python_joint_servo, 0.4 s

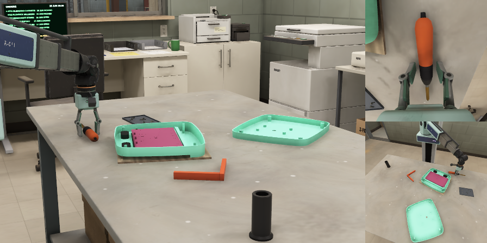R joints -50 77 116 116 -1 -77 -39, 480 510 18, 0 0 -100, -100 2 0, 48. Torso joints 675. Base. Camera 56 -1239 473, 40 89 -23, 91 -41 -1
arm.servo_j([-0.875, 1.337, 0.116, 0.116, -0.014, -1.339, -0.674])
arm.gripper.move(0.048)
torso.move(0.675)
base.move(0.000, 0.000, 0.000)

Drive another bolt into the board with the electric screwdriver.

arm.gripper.move(0.000)
